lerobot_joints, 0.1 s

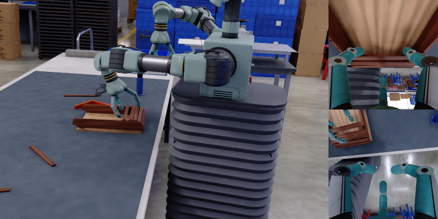R joints 122 61 -102 125 -108 117 -40, 373 -293 268, 1 0 -100, -44 -90 0, 40, tips 0 -28 133, 24 14 132, -25 14 133. L joints 89 -6 -108 54 -87 100 -22, 469 -96 73, -42 -10 -90, 65 -73 -21, 99, tips 0 58 147, 50 -29 146, -50 -29 146. Torso joints 307. Base. Camera -71 1462 652, 21 -92 -33, -97 -24 5
{"right_j1.pos": 121.7, "right_j2.pos": 61.4, "right_j3.pos": -101.7, "right_j4.pos": 124.6, "right_j5.pos": -107.8, "right_j6.pos": 116.5, "right_j7.pos": -40.3, "right_grip.pos": 28, "right_thumb_x.pos": 0.0, "right_thumb_y.pos": -28.1, "right_thumb_z.pos": 132.5, "right_index_x.pos": 23.8, "right_index_y.pos": 13.6, "right_index_z.pos": 132.3, "right_middle_x.pos": -24.5, "right_middle_y.pos": 14.0, "right_middle_z.pos": 132.7, "left_j1.pos": 88.9, "left_j2.pos": -6.3, "left_j3.pos": -107.5, "left_j4.pos": 54.2, "left_j5.pos": -87.4, "left_j6.pos": 100.1, "left_j7.pos": -22.2, "left_grip.pos": 70, "left_thumb_x.pos": 0.0, "left_thumb_y.pos": 57.7, "left_thumb_z.pos": 146.6, "left_index_x.pos": 49.8, "left_index_y.pos": -28.7, "left_index_z.pos": 146.5, "left_middle_x.pos": -50.0, "left_middle_y.pos": -28.8, "left_middle_z.pos": 146.4, "t1.pos": 306.9, "forward.pos": 0.0, "left.pos": 0.0, "turn_left.pos": 0.0}

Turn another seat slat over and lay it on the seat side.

{"right_j1.pos": 121.7, "right_j2.pos": 61.3, "right_j3.pos": -101.7, "right_j4.pos": 124.6, "right_j5.pos": -107.8, "right_j6.pos": 116.5, "right_j7.pos": -40.3, "right_grip.pos": 28, "right_thumb_x.pos": 0.0, "right_thumb_y.pos": -28.1, "right_thumb_z.pos": 132.4, "right_index_x.pos": 23.8, "right_index_y.pos": 13.7, "right_index_z.pos": 132.2, "right_middle_x.pos": -24.6, "right_middle_y.pos": 14.1, "right_middle_z.pos": 132.6, "left_j1.pos": 88.8, "left_j2.pos": -6.2, "left_j3.pos": -107.5, "left_j4.pos": 54.6, "left_j5.pos": -87.4, "left_j6.pos": 99.9, "left_j7.pos": -21.9, "left_grip.pos": 70, "left_thumb_x.pos": 0.0, "left_thumb_y.pos": 57.8, "left_thumb_z.pos": 146.6, "left_index_x.pos": 50.1, "left_index_y.pos": -29.0, "left_index_z.pos": 146.5, "left_middle_x.pos": -50.4, "left_middle_y.pos": -28.9, "left_middle_z.pos": 146.4, "t1.pos": 306.9, "forward.pos": 0.0, "left.pos": -0.1, "turn_left.pos": 0.0}
